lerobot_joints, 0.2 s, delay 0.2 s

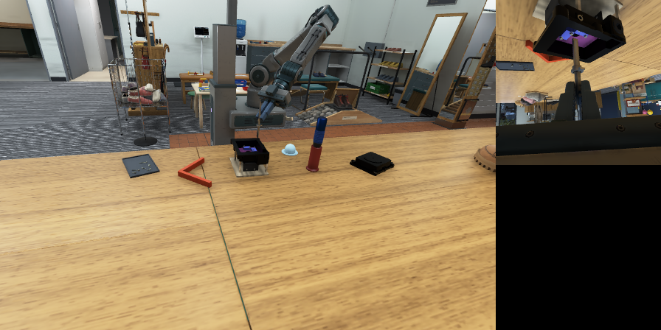R joints 37 45 -73 126 40 3 16, -106 -494 180, -64 -45 -62, 58 -82 0, 7. Torso joints 455. Base. Camera -413 -1338 458, 27 84 -47, 96 -27 6
{"j1.pos": 37.0, "j2.pos": 44.9, "j3.pos": -72.5, "j4.pos": 125.7, "j5.pos": 40.3, "j6.pos": 2.6, "j7.pos": 16.2, "grip.pos": 7, "t1.pos": 454.6, "forward.pos": 0.0, "left.pos": 0.0, "turn_left.pos": 0.0}

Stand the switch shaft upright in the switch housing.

{"j1.pos": 44.7, "j2.pos": 45.7, "j3.pos": -68.1, "j4.pos": 121.3, "j5.pos": 39.9, "j6.pos": 2.1, "j7.pos": 15.6, "grip.pos": 0, "t1.pos": 454.6, "forward.pos": 0.0, "left.pos": 0.0, "turn_left.pos": 0.0}
